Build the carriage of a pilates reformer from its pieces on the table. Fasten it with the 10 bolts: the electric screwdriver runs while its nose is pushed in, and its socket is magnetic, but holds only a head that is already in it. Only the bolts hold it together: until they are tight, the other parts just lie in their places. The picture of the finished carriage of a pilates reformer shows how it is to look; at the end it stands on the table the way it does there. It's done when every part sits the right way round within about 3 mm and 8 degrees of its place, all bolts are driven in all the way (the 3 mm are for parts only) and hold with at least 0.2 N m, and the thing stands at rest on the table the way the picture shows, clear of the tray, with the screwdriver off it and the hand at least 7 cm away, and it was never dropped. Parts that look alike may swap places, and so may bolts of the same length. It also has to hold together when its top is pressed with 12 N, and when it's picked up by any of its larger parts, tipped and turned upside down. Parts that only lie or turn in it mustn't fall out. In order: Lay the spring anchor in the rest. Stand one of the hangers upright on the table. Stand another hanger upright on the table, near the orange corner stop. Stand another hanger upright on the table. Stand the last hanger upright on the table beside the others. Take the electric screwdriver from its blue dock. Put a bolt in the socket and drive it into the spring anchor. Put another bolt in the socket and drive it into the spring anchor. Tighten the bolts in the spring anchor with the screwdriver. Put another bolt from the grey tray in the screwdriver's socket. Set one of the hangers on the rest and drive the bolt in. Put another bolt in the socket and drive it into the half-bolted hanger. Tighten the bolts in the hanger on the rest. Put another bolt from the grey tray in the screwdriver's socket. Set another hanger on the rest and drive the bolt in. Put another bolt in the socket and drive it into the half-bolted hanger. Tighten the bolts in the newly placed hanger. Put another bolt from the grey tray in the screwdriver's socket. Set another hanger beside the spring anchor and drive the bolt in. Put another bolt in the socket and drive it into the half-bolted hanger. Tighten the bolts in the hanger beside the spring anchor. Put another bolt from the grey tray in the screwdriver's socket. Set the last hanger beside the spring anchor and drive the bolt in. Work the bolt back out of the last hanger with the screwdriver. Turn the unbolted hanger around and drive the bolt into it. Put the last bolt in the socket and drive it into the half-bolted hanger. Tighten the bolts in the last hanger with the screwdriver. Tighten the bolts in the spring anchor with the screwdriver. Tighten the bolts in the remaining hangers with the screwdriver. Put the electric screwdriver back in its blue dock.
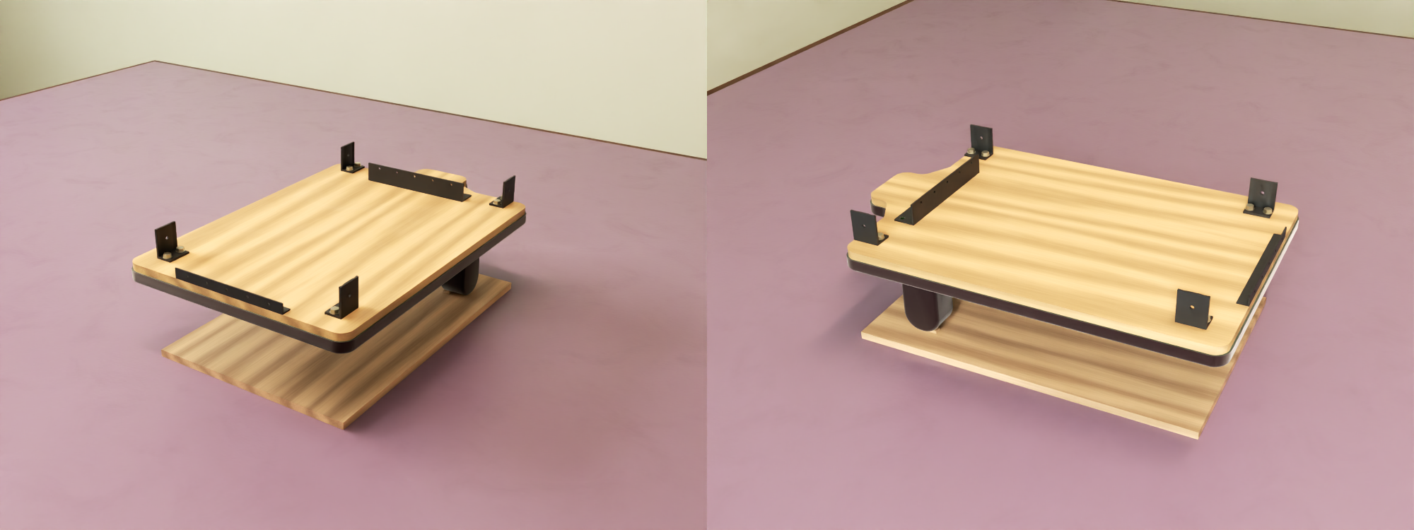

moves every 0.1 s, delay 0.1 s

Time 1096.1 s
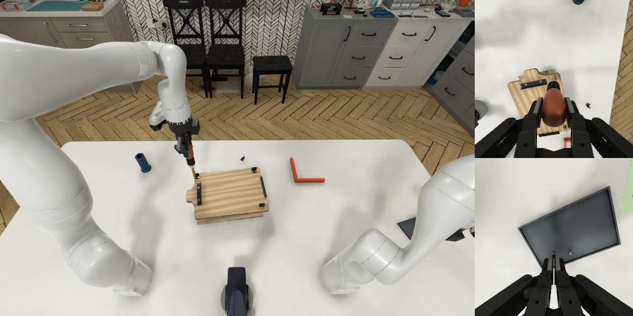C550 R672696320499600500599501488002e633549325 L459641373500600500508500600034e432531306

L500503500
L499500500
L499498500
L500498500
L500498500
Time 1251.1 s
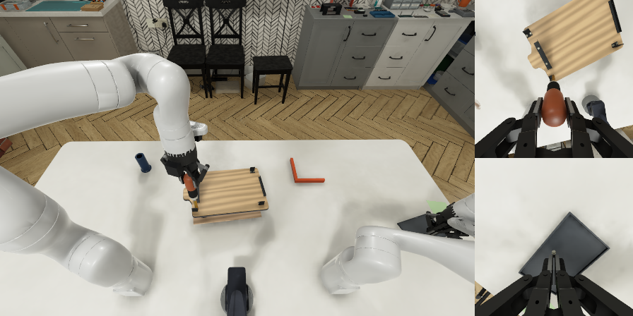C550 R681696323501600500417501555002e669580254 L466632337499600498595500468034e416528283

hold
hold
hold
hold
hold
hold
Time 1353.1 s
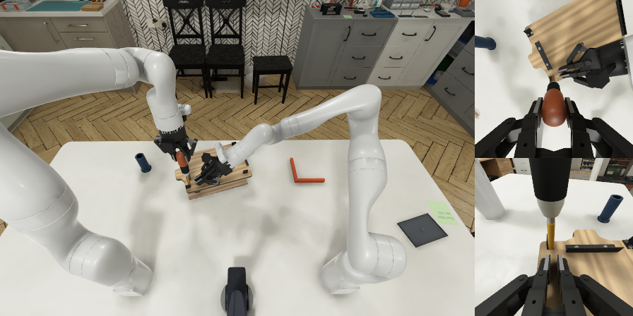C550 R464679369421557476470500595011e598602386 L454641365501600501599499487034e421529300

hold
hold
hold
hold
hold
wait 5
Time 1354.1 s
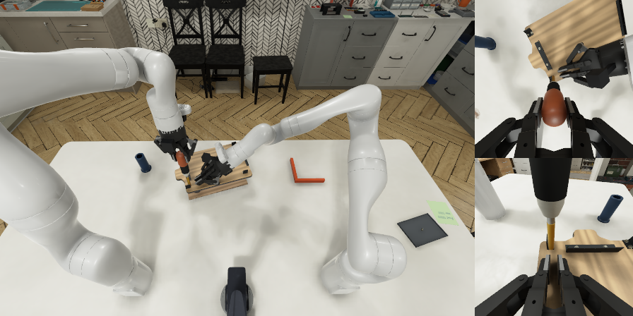C550 R464679369421557476470500595011e598602386 L454641365501600501599499487034e421529300

hold
hold
hold
hold
hold
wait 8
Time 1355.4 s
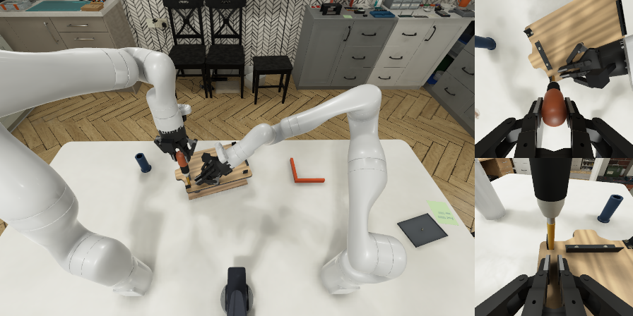C550 R464679369421557476470500595011e598602386 L454641365501600501599499487034e421529300

hold
hold
hold
hold
hold
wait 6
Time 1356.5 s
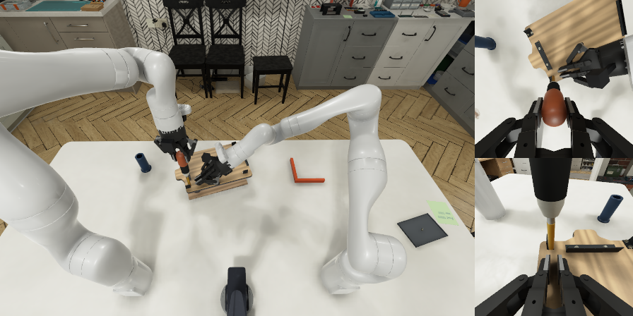C550 R464679369421557476470500595011e598602386 L454641365501600501599499487034e421529300

hold
hold
hold
hold
hold
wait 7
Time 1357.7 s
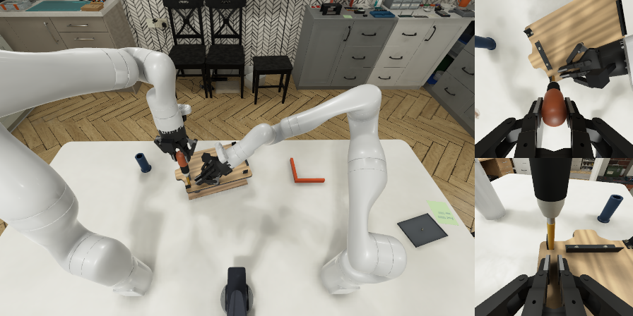C550 R464679369421557476470500595011e598602386 L454641365501600501599499487034e421529300

hold
hold
hold
hold
hold
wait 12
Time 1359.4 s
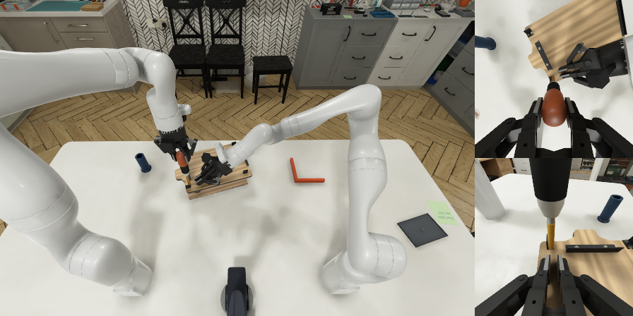C550 R464679369421557476470500595011e598602386 L454641365501600501599499487034e421529300

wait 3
R500499500
R500498500
R500496500
R500495500
R500494500
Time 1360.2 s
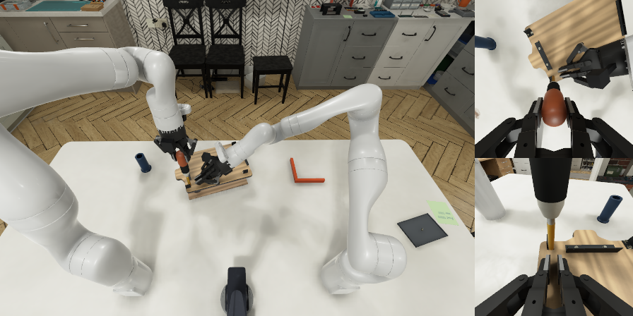C550 R464678369421557476470500595011e598601385 L454640365501600501599499487034e421529300

R500494500
hold
R500498499
hold
hold
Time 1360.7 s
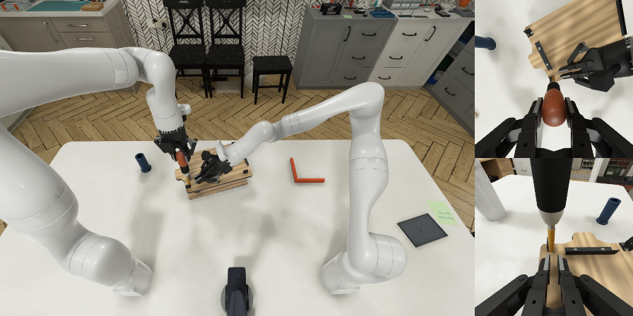C550 R464676369421557476470499595011e598599385 L454640365501600501599499487034e421529300

hold
hold
hold
hold
hold
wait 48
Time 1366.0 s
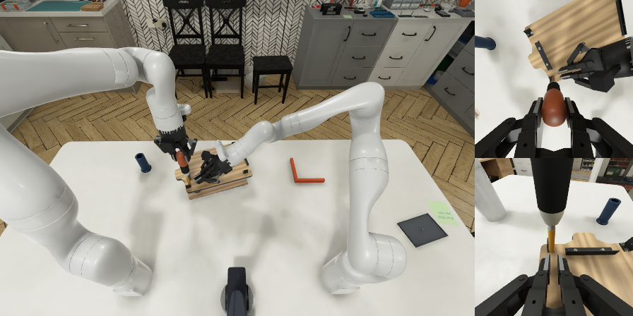C550 R464676369421557476470499595011e598599385 L454640365501600501599499487034e421529300

hold
hold
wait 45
R499501500
R496503498 L500498500
R494506495 L500498499
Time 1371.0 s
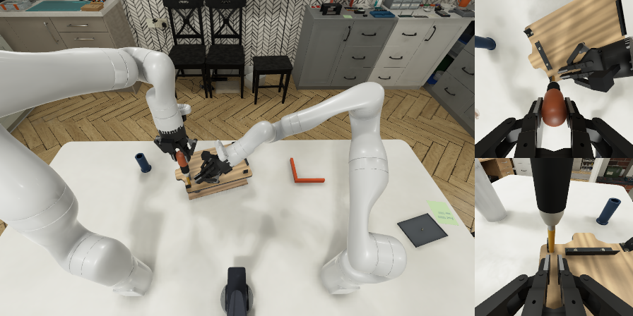C550 R464676369421557476470499596011e598599385 L454640365501600501599499487034e421529300

R496506496
R499505499
R500503501
R500502500
R500502500
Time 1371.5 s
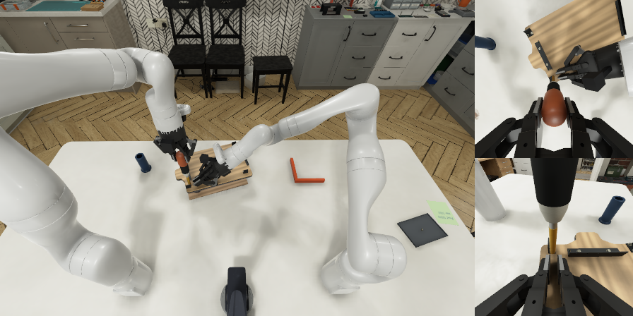C550 R462679367421557476470500595011e596601386 L454640365501600501599499487034e421529299

hold
R500503500 L500496500500498500500
R500504500 L500494500500497500500
R500506500 L500492500500502499500
R500508500 L501490500500505499500
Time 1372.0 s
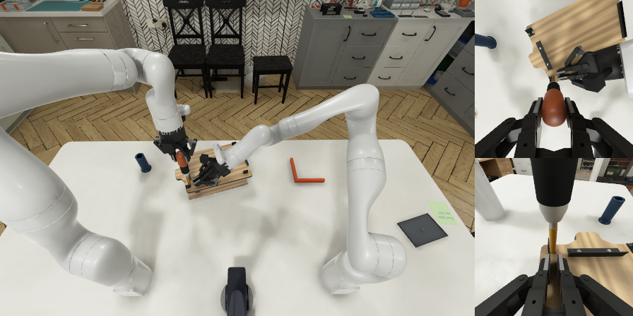C550 R462679368421556476470499596011e596602386 L454641365501600502599499489034e421529299

R500510499 L501489501500500500500
R501512499 L501487501499496500500
R501514499 L501486501499500499500
R501516499 L501486500499504499500
L501486500499499499500
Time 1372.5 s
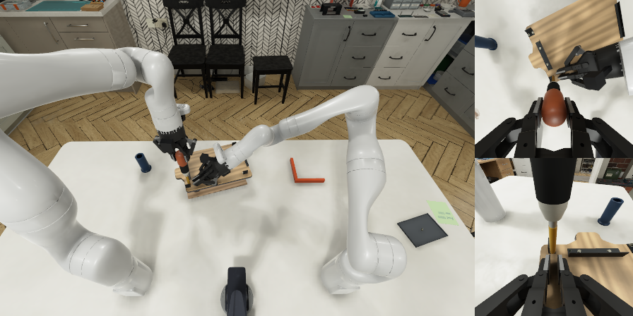C550 R462679368420555476470499596012e597603386 L454640365501600502599499487034e421529298

L501486500499494499500
L501486500499499499500
R501515499 L502487500499505499500
R501512499 L501489501
R501509499 L501491501499500499500
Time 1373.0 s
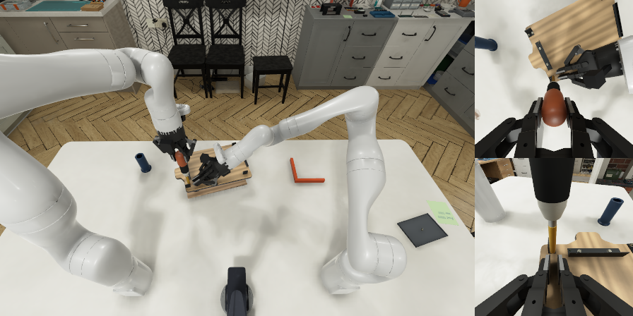C550 R462679368420555476470499595012e597604386 L454640365501600503599500486034e421529298

R501506498 L501493501
R501504498 L501495500
R501502499 L501496500
R501500499
R500497500
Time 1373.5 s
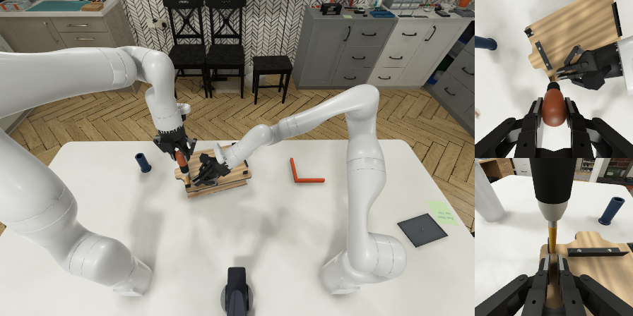C550 R462678367421556475470500595011e597602386 L454639365501600502599499487034e421529299

R500496500
R500497500
hold
hold
hold
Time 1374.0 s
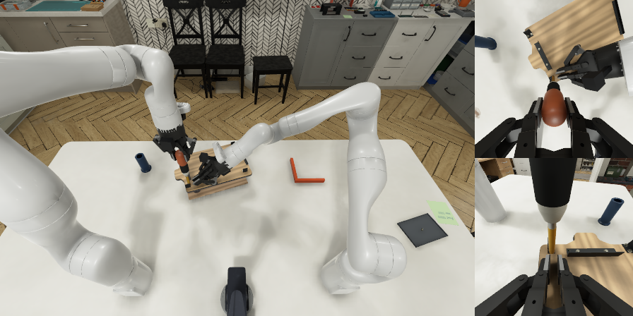C550 R462677367421557476470500595011e596600385 L454639365501600501599499487034e421529299

hold
hold
hold
hold
hold
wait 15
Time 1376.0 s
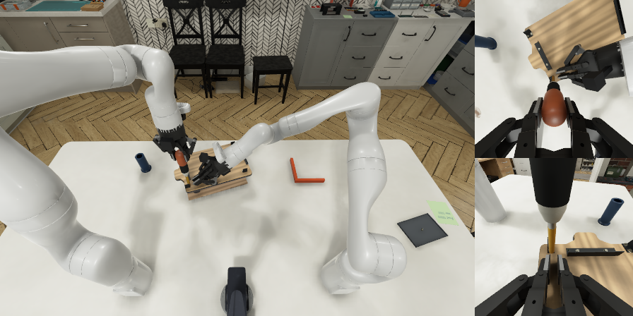C550 R462677367421557476470499595011e596600385 L454639365501600501599499487034e421529299

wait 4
L500499501
hold
hold
hold
L501500501
L501501501
L501502501
hold
